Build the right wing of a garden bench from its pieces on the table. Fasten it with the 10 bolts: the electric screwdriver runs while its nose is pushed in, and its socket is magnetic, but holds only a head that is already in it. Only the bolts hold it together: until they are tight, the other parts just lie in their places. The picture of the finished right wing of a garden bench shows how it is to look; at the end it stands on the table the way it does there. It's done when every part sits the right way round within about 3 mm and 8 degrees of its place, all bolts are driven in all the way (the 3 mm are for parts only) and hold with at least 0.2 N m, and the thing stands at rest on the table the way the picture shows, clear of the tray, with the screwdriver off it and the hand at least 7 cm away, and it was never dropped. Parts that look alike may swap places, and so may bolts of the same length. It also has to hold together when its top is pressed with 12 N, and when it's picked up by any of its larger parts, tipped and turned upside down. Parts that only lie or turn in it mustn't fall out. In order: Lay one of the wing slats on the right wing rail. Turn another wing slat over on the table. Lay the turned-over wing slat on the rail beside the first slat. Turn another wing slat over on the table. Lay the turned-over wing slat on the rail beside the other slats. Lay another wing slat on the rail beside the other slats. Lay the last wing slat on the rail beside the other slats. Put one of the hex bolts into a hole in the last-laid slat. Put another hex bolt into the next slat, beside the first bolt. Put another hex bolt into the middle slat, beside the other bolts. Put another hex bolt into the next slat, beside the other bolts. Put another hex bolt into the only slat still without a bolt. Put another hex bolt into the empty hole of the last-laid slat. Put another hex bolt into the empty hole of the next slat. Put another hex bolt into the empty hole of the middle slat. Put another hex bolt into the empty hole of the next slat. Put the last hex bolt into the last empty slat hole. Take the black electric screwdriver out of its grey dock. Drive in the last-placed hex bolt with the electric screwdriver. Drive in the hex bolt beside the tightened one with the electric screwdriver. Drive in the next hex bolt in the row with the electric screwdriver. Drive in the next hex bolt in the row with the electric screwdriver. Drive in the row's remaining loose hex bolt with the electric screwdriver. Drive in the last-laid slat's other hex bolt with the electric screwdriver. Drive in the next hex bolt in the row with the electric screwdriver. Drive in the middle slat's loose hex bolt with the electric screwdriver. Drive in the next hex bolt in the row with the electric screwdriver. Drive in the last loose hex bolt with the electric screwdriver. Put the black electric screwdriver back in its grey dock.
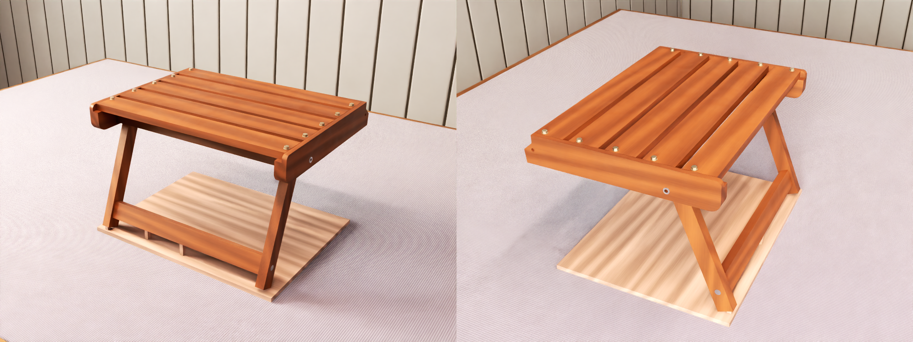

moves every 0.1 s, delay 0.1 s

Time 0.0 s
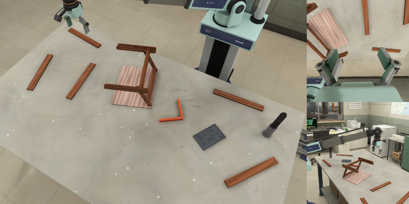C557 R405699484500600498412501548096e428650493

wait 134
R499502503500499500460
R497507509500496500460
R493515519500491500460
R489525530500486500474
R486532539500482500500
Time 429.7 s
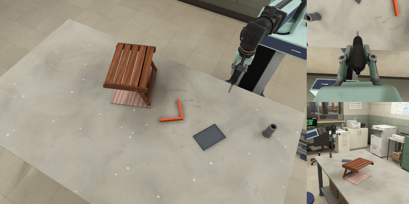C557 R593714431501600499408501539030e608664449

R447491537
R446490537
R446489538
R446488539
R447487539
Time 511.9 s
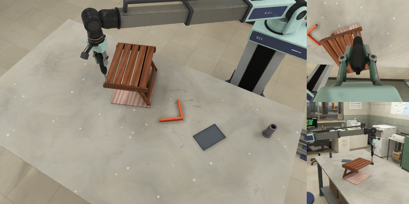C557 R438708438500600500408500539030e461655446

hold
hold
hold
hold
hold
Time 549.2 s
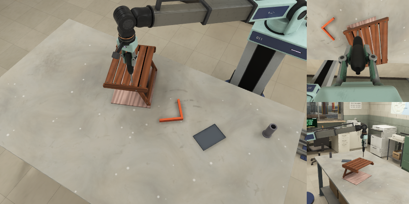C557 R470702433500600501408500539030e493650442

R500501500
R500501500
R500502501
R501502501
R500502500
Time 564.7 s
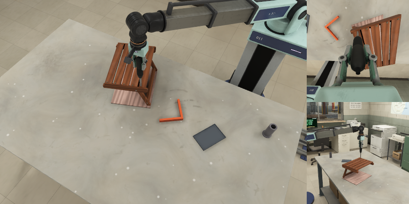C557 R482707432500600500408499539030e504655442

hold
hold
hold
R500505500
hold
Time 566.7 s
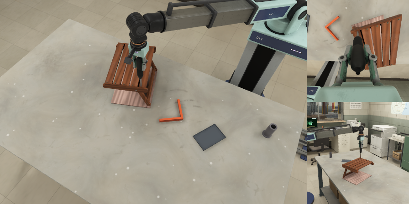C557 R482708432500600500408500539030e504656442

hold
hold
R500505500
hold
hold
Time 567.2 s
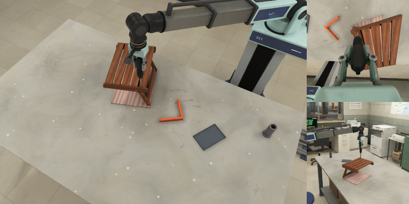C557 R482708432500600500408500539030e504656442

hold
R500505500
hold
hold
R499505500
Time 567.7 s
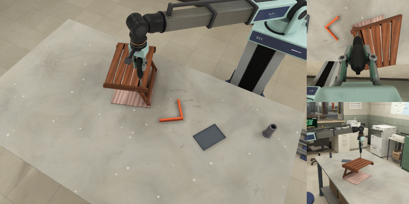C557 R482708432500600500408500539030e504656442

hold
hold
R500505500
hold
R500506500
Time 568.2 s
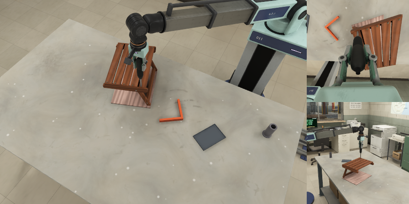C557 R482708432500600500408500539030e504656442

hold
hold
hold
hold
hold
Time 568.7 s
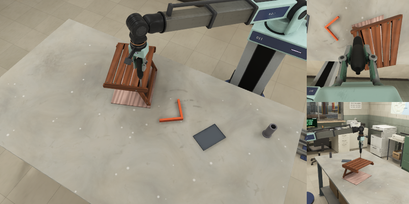C557 R482708432500600500408500539030e504657442

hold
hold
hold
R499506500
hold
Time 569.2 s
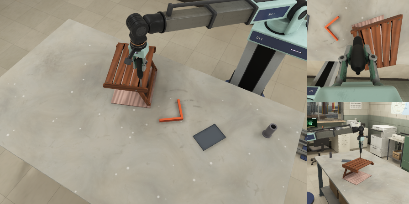C557 R482708432500600500408500539030e504657442

R500505500
R500505500
hold
hold
hold
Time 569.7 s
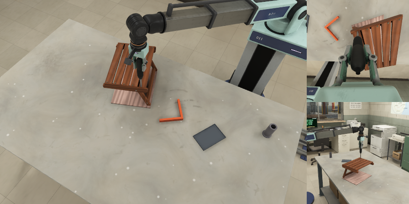C557 R482709432500600500408500539030e504657442

R499506500
hold
hold
R500505500
hold
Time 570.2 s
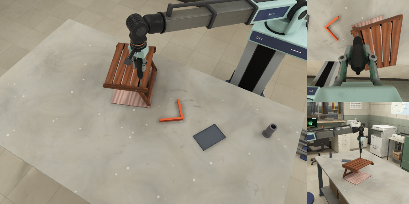C557 R482709432500600500408500539030e504657442

hold
hold
R499506500
hold
hold
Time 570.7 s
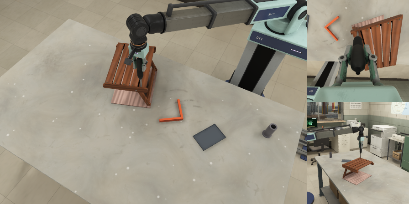C557 R482709432500600500408500539030e504657442

R500505500
hold
R500506500
hold
hold
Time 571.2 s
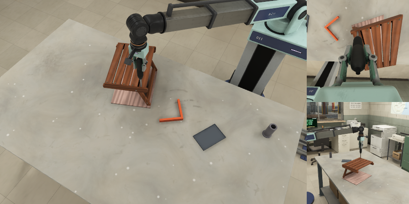C557 R482709432500600500408500539030e504657442

hold
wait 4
R499505500
R500495500
R500481500
R501478500
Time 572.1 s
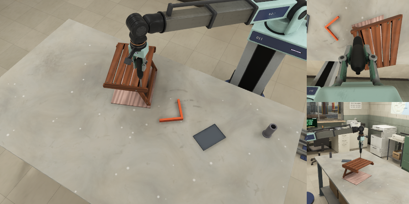C557 R482708432500600500408500539030e504656442

R501482500
hold
hold
hold
hold
hold
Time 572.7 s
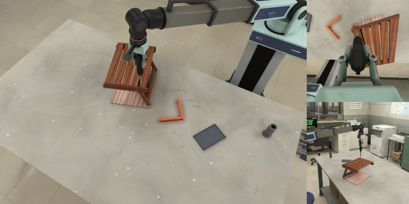C557 R482703432500600500408500539030e504651442

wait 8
R505496499
R512492497
R527491493
R542493489
R555499487
R562503485
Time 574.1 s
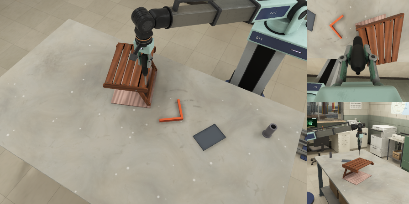C557 R490701429500600500408500539030e512649440

R564507485
R564508483
R563509483
R562509483
R562510484499500500500
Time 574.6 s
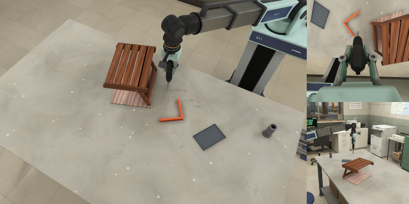C557 R518703422500600501408500539030e539653435

R562510485
R563511485
R564511485
R565511484
R565510483
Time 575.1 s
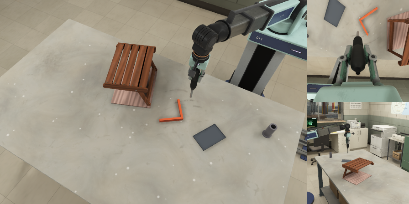C557 R547709415500600500408500539030e566658431

R563510483
R562509484
R562508485
R563507485
R564507485
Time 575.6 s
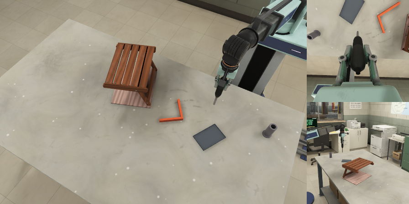C557 R576713408500600500408500539030e592662426

R564506484
R564507483
R565507482
R564508483
R563509484
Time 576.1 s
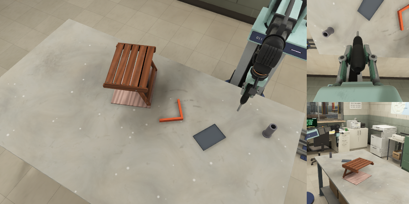C557 R605717401500600501408500539030e617666421

R562510484499500500500
R562510484
R561512483
R559514484
R551518486
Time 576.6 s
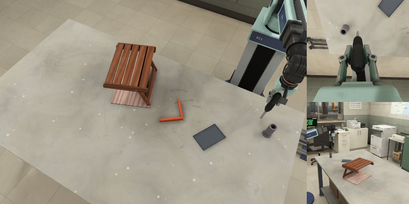C557 R633722393499600500408499539030e641670416

R541521490
R525521494
R512518497
R503511499
hold
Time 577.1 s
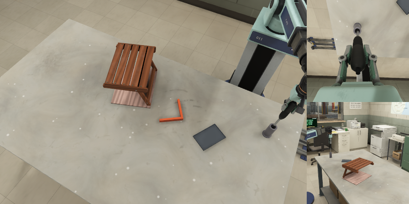C557 R650731389500600500408500539030e655677413

hold
hold
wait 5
R500503500
R500510501
R500518501
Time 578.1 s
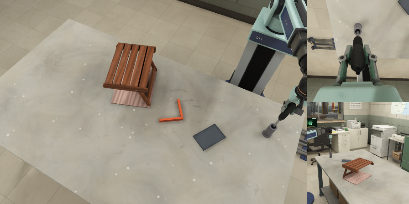C557 R650733389500600500408500539030e655679413

R501526500
R501532499
R501536499
R500533500
R500526501
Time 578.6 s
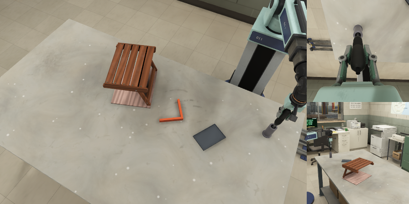C557 R650746389500600500408500539030e655689413

R500519501
R500513501
R500509500
hold
hold
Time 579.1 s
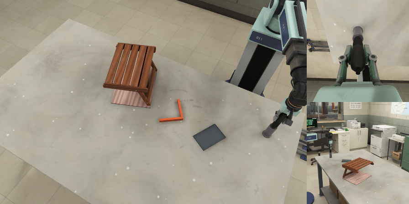C557 R650754389500600500408500539030e655696413

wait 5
R500500500500500500520
hold
hold
hold
hold
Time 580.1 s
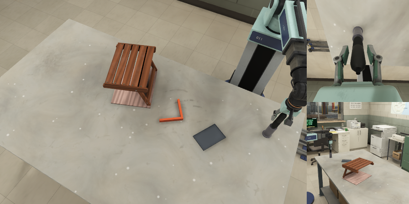C557 R650754389500600501408500539050e655697413

R500493500
R500483500
R500468501
R500456502
R499453501
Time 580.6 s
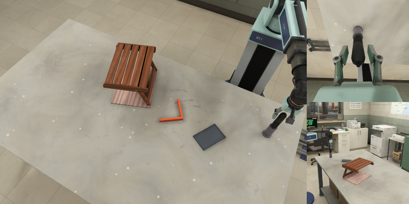C557 R650749389500600500408500539050e655692413

R499456501
R500466500
R501476500
R501487500
hold
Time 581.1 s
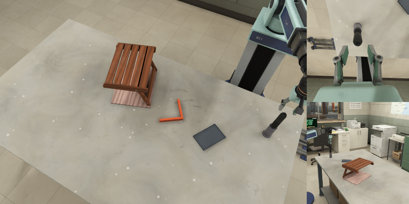C557 R650731390500600500408500539050e655678413

hold
hold
hold
hold
hold
